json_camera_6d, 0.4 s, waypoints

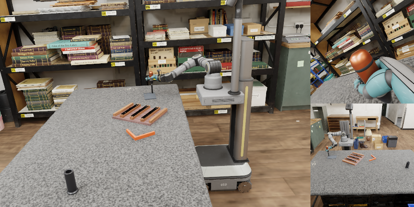R -72 -209 2224, -96 25 11, 2 -34 94, 0, tips 13 33 102, 17 39 104, 4 34 101. Base. Camera 743, -6 -93 -36
{"arm": {"position": [-0.072, -0.209, 2.224], "rotation": [-0.271, -0.909, -0.318, 0.024, -0.337, 0.941], "gripper": 0.000, "thumb": [0.013, 0.033, 0.102], "index": [0.017, 0.039, 0.104], "middle": [0.004, 0.034, 0.101]}, "base": [0.000, 0.000, 0.000]}

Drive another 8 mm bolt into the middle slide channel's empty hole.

{"arm": {"position": [-0.071, -0.205, 2.212], "rotation": [-0.269, -0.883, -0.385, -0.303, -0.302, 0.904], "gripper": 0.000, "thumb": [0.019, 0.051, 0.095], "index": [0.015, 0.017, 0.090], "middle": [0.004, 0.032, 0.100]}, "base": [0.000, 0.000, 0.000]}
